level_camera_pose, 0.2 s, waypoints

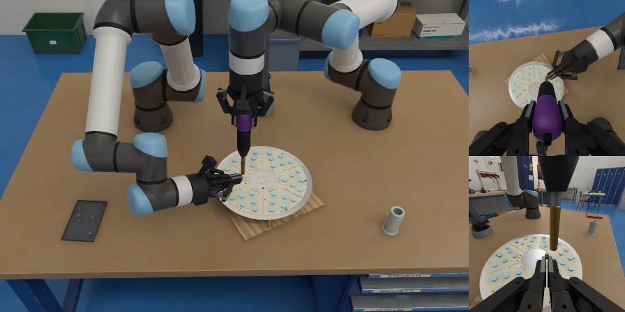R 2 864 780, 82 28 49, 51 0 -86, 2. L 28 650 786, -1 100 0, -99 -1 11, 35. Camera 1034, 0 70 71, 100 0 0
R500716445582528549551500414002 L507663446499600500401499511035

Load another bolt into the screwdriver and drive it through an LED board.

R501716445583527550552500414000 L507662447499600500400499510025
